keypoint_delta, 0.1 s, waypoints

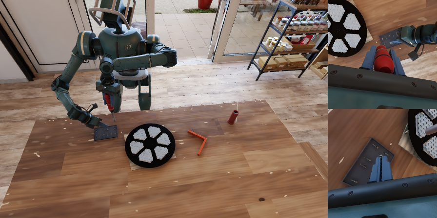R -331 913 641, 60 79 14, 74 -47 -48, 2. L -264 688 634, -9 97 -24, -94 0 35, 30. Base. Camera 983, 3 75 66, 100 -4 0

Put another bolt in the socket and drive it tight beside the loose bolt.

R498513495551451512537457508 L491504500526500490470500510 B500500500
